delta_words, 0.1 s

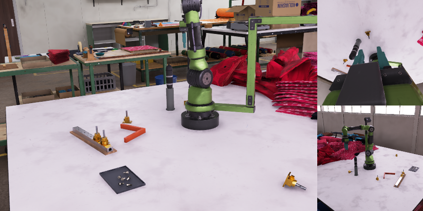R 148 221 1803, 1 100 -1, 100 -1 -2, 40. Camera 540, -1 29 96, 100 4 0

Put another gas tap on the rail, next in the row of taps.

R left 1 down 31 near 2 tipnear 2 ccw 1 open 16
